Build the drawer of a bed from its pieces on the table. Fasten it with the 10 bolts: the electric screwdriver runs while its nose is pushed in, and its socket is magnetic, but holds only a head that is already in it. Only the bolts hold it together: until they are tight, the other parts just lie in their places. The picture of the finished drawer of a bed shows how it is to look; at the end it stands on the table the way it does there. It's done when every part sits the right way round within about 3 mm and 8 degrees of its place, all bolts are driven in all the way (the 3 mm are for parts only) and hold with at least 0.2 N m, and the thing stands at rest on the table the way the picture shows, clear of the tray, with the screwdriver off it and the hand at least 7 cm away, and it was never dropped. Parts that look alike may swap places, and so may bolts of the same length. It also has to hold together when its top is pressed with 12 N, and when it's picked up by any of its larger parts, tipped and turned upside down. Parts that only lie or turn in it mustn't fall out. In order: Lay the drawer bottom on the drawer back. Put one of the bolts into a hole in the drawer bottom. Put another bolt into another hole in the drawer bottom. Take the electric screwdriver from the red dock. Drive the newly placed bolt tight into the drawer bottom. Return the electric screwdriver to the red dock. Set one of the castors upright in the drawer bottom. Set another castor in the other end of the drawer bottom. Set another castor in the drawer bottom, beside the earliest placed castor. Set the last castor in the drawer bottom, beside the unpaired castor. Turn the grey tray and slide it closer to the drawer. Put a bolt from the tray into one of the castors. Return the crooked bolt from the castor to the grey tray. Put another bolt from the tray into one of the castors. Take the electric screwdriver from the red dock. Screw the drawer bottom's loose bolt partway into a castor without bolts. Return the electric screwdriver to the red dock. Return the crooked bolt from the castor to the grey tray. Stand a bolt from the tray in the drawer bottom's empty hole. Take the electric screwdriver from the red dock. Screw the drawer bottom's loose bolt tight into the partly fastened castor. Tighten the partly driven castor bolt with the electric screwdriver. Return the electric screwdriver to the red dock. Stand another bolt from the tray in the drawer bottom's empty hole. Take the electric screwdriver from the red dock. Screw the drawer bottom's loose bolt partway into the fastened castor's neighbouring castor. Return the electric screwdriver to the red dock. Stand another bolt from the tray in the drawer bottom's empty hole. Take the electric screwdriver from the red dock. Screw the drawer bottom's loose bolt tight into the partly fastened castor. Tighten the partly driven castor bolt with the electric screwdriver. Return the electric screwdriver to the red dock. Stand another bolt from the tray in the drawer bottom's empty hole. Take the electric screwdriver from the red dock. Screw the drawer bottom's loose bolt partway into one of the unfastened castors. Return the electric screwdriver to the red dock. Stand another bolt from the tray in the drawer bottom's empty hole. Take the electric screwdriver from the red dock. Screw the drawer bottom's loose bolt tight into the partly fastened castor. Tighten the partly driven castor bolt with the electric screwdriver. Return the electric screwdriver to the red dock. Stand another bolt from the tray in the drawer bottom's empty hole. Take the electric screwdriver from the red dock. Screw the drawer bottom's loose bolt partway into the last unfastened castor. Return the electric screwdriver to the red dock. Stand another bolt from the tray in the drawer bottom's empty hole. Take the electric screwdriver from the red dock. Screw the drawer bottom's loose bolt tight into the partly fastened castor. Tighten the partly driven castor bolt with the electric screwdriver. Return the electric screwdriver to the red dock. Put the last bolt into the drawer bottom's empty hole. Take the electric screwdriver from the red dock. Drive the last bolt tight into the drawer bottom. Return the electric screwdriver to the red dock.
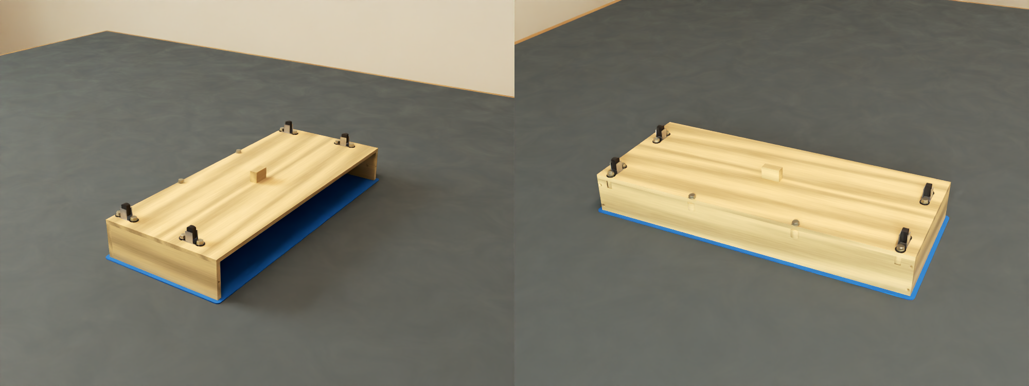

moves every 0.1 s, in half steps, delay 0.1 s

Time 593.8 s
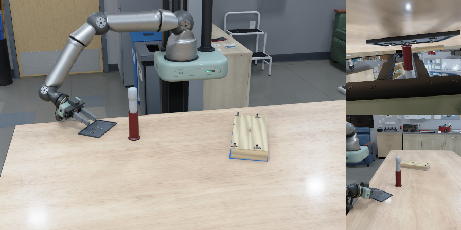C523 R416685664582539458545500589036e418599729

hold
hold
R500500500
hold
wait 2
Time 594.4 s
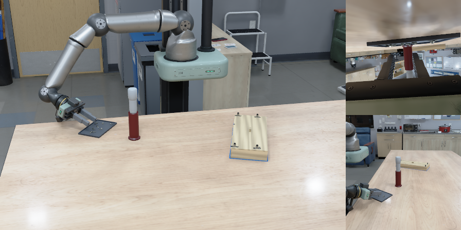C523 R416685664582538458546500589036e418600729

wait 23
R500500500500500500476
R502508499500502500500
R506518498500506500500
R506524498
R503522497500502500500
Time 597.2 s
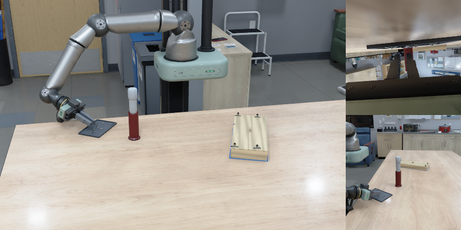C523 R417688664581538456548500588012e418601729

R502516499
R500510500
R500506500
R500504500
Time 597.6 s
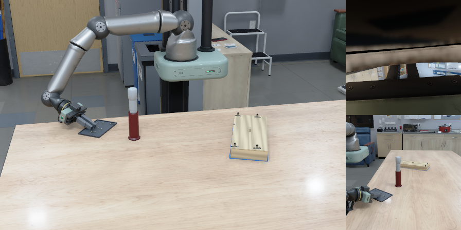C523 R417691663581538455548500588012e418603729

hold
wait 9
R502500499
hold
R502502499
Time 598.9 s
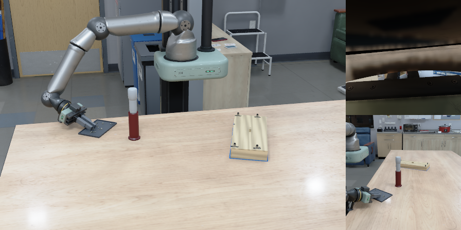C523 R417691663581538455548500588012e418603729

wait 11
R500504500500500500488
hold
hold
hold
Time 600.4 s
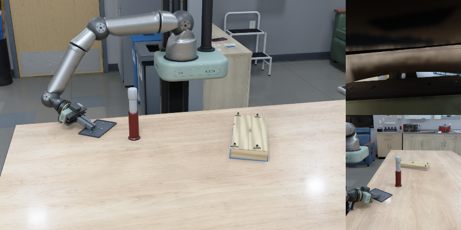C523 R417691663581537455548501588006e418604729

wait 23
R501502502
R501486502
R500462500501500502500
R499434498501500504500
